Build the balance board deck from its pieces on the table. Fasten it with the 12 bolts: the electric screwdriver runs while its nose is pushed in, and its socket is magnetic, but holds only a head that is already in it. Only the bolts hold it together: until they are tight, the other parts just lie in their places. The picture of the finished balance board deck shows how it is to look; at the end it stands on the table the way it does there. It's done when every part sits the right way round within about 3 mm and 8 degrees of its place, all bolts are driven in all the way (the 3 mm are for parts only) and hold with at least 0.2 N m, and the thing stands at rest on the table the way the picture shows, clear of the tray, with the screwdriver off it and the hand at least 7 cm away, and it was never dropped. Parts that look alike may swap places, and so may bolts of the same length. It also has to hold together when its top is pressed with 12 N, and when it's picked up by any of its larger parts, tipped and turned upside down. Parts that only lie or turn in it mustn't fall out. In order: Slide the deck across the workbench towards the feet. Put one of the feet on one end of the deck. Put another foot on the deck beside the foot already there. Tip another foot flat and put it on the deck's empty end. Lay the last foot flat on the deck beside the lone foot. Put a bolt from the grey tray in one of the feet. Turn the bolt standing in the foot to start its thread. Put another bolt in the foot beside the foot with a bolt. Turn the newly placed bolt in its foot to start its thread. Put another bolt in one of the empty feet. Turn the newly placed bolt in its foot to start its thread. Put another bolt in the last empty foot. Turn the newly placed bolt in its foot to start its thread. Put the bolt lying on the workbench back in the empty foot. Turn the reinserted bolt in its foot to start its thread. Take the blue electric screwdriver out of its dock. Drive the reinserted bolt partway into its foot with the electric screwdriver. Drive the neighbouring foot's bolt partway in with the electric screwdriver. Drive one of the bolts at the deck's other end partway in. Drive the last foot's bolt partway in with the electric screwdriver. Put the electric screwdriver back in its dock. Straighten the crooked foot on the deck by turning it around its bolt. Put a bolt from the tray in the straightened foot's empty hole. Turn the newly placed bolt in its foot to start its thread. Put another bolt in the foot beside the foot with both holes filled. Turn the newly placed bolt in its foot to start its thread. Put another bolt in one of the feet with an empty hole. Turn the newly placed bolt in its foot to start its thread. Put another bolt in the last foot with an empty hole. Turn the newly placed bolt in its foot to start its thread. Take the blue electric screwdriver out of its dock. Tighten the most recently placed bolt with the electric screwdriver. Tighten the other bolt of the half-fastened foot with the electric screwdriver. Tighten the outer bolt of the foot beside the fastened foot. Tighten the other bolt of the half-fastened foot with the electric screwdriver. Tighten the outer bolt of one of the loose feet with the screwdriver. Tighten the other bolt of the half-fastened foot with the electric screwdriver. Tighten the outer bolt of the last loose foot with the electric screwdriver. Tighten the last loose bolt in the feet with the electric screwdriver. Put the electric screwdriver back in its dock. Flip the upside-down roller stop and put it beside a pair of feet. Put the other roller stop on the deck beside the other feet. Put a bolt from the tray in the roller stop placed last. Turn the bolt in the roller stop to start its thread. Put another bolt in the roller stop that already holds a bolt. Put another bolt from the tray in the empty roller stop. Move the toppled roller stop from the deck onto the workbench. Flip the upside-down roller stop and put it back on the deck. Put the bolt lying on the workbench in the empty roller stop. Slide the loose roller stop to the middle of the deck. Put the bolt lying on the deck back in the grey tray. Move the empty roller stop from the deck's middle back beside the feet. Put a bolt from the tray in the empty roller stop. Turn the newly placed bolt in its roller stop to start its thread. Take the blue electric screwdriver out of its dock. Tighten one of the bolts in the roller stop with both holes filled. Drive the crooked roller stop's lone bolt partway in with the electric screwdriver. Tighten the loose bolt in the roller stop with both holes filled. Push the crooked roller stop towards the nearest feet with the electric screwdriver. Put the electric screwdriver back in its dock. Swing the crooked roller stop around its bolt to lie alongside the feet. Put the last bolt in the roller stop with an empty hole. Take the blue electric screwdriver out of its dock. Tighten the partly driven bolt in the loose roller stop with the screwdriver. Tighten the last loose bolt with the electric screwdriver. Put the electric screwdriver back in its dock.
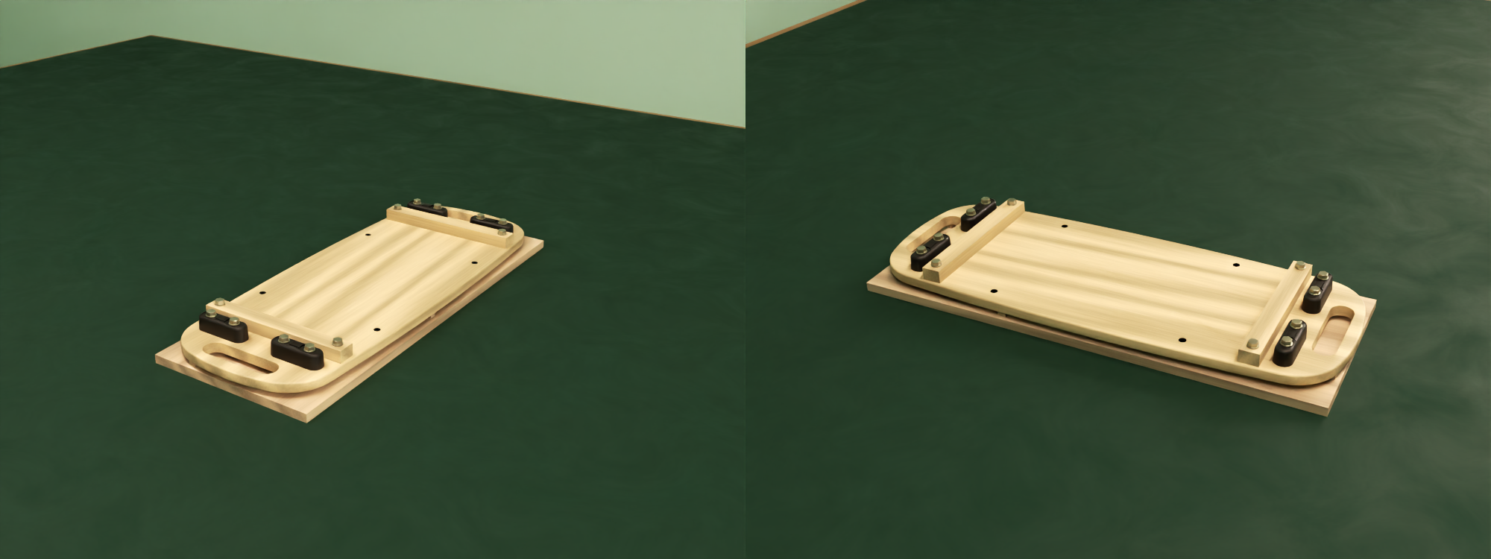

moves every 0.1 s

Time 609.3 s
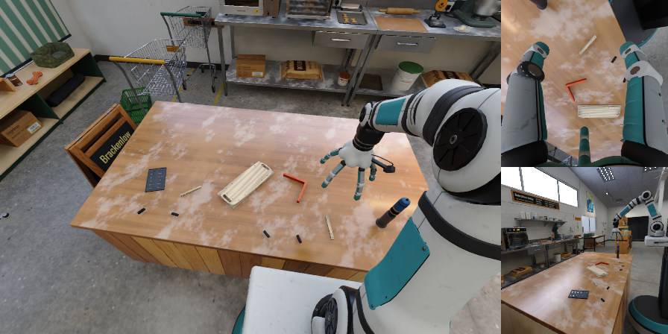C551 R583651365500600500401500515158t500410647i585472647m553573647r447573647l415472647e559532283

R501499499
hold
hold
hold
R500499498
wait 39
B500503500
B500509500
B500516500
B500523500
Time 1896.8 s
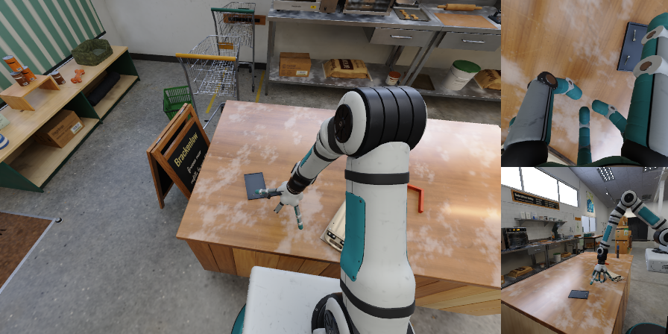C551 R532705366484599507557503582024t500480633i612463629m512516632r488516633l387464629e546552316

R458500527501459489500
R459501528499460490500
R462503527498465491500
R469511523499476495500
R476518518500488498500
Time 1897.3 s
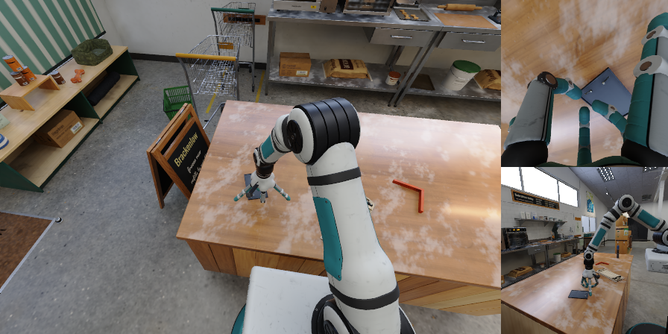C551 R512707379499600500498500600024t500480633i612463629m512516632r488516633l387464629e530563322

R482520514500496499500
R485518511500499500500
R489514507
R494508504
R498503501
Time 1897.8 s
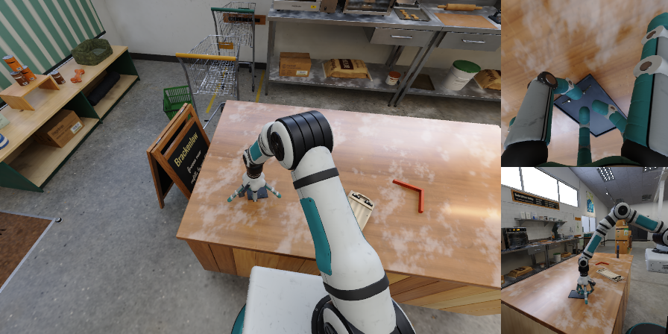C551 R504717386501600499491501600024t500480633i612463629m512516632r488516633l387464629e525573327

hold
hold
hold
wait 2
R501503499
R501508498
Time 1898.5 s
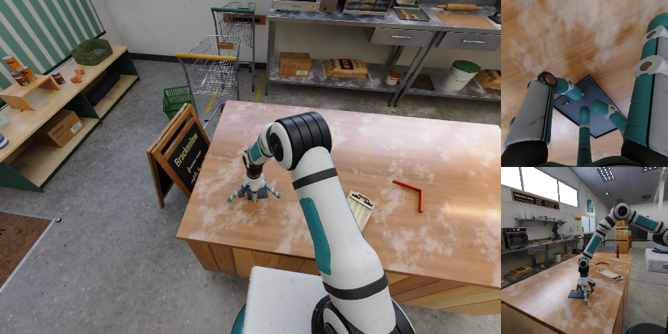C551 R503718386500600500491500600024t500480633i612463629m512516632r488516633l387464629e525574328

R501509499501500500500
R500507500
R500504502
R501501503
R501500505
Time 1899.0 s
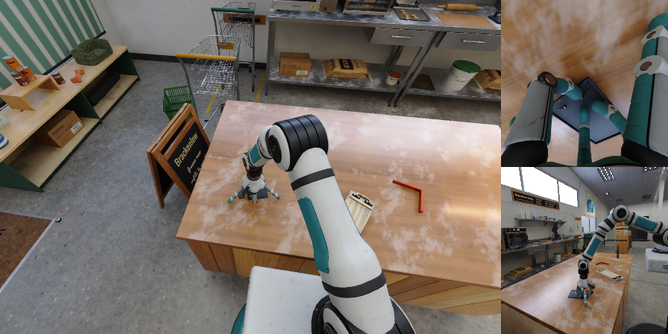C551 R503721387500600500491500600023t500480633i612463629m512516632r488516633l387464629e524577329

R500500506
R500498504
R501494502
R501489500
R501486498
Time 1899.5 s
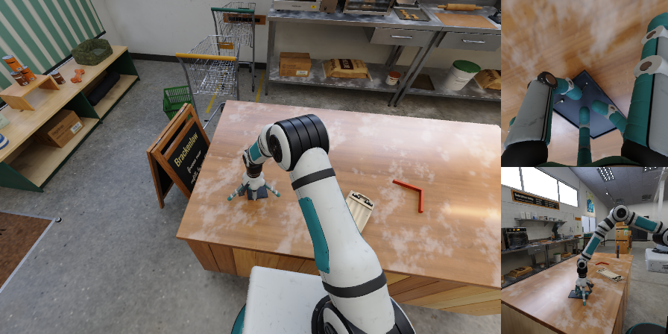C551 R503719389500600500491500600023t500480633i612463629m512516632r488516633l387464629e525577329

R501489498
hold
hold
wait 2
R500497499
R500488498
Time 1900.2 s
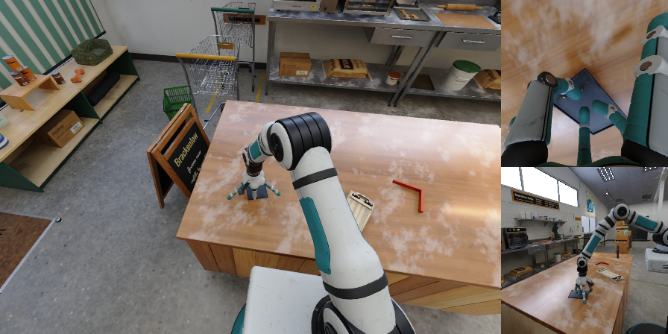C551 R503716389500600500491500600023t500480633i612463629m512516632r488516633l387464629e525574328

R500479498500499501500t500501500m499499500r501499500
R500478499500488501500t500501499r501499499
R500483498500475500500t500507495i498501501m496495496r504494495l503501503
R500491499500465499500t500514490i496502504m492490491r508489491l506502505
R500496500500459500500t500517487i494502505m490487488r510486488
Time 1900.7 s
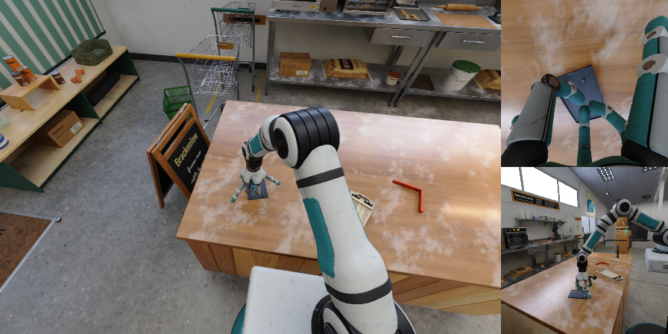C551 R503708389500600501452499588006t500490626i610464632m507510628r493509627l391465633e526569325

R500499499500456500500t500512492i494502505m493490492r507490492l506502505
R500499499500455500500t500490508i503499497m503505506r497507506l495498496
R500499499500455500500t500490508i506498495m504507507
R500499499500456500500r497508507
R500499498500456500500t500496503
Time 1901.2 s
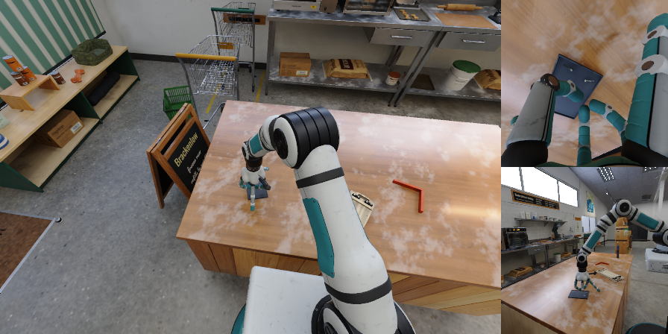C551 R502708389500600500403500524015t500484632i613463629m509512632r491513632l388464630e526569325

R500499498500455500500
R500499498500456500500
R500500499500458500500
R500507499500469500500
R499514499500483500500
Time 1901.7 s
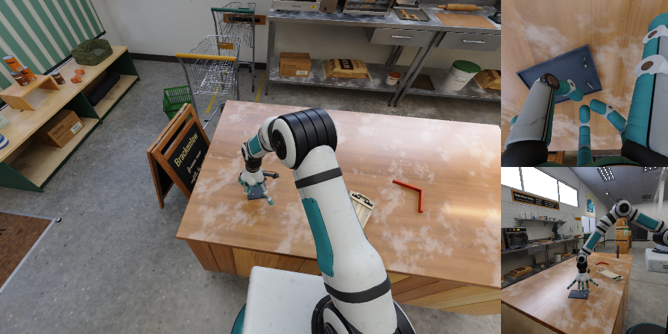C551 R502711388500600500410500456017t500483632i613463629m510513632r491513633l388464630e525570326

R499514499500493500500
R500509499501497500500
R501503499501498500500
hold
hold
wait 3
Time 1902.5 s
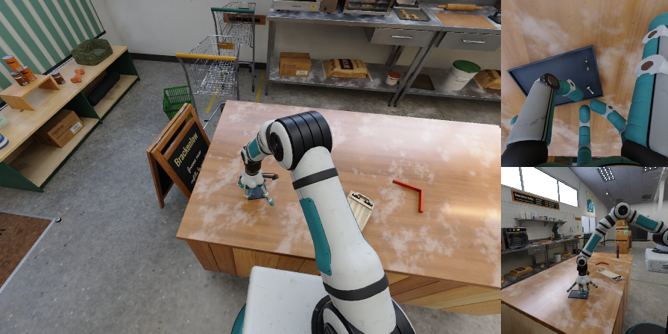C551 R502714388500600500413500451017t500483632i613463629m510513632r491513633l388464630e524573327

hold
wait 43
R502505497500503500500
R503513494500505500500
R503514493500504501500
R502510496501503501500
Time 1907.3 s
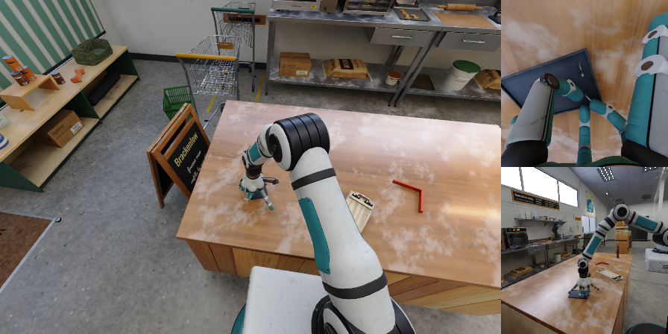C551 R503719387499600500410499456017t500483632i613463629m510513632r491513633l388464630e524575328

R502507498
R502507498
R501504499
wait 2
Rr499501501
Rm500501501
Rt500501501m499500501r500499501
